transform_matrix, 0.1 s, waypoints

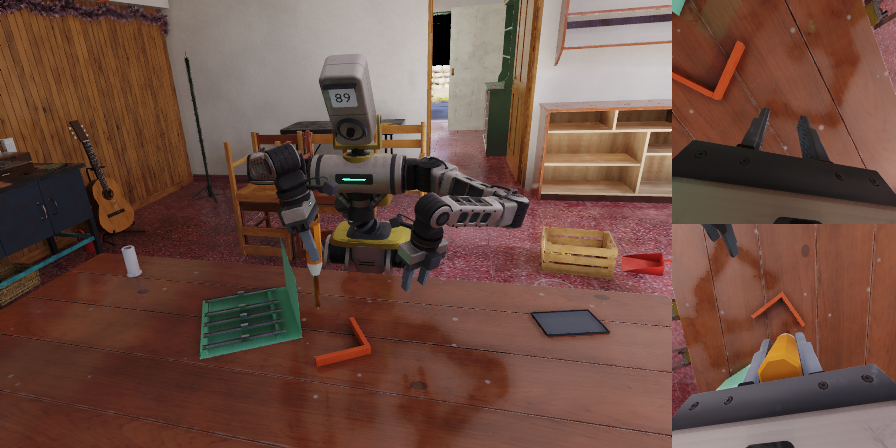R 557 17 1024, -3 25 -97, 99 14 1, 33. L 438 216 898, -20 -21 -96, -73 68 0, 40. Base. Camera 1347 304 1417, -89 -27 -37, -26 96 -6
right matrix: -0.138 0.990 -0.031 0.557 0.957 0.141 0.255 0.017 0.256 0.006 -0.967 1.024; gripper: 0.033
left matrix: -0.651 -0.733 -0.197 0.438 -0.704 0.680 -0.207 0.216 0.285 0.004 -0.958 0.898; gripper: 0.040
base: 0.000 0.000 0.000

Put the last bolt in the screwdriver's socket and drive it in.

right matrix: 0.166 0.985 0.048 0.535 0.951 -0.173 0.258 -0.078 0.262 0.003 -0.965 0.979; gripper: 0.023
left matrix: -0.723 -0.691 -0.003 0.448 -0.691 0.723 -0.003 0.256 0.004 0.000 -1.000 0.910
